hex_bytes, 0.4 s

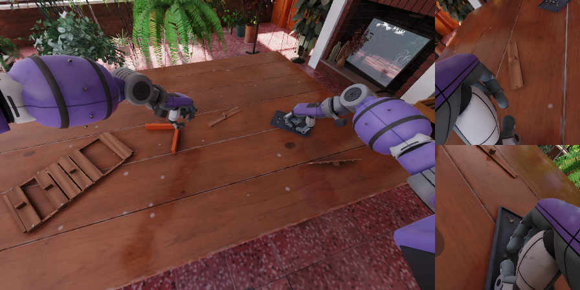R 298 475 481, -7 100 6, -75 -9 65, 4, tips 17 33 106, 18 61 108, 6 44 74, -10 40 66. L -106 397 425, 3 100 5, -63 6 -78, 5, tips 18 -33 106, 18 -61 108, 6 -43 74, -10 -41 66. Base. Head -17 50. Camera 474, 0 77 64, 100 0 0

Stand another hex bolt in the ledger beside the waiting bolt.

8017F982B8288067E4FFF7FF8347EB8017DA7E78007FF7DD8008057DC800800800800800800F3E800800800800800800800800800800800800800800800800800
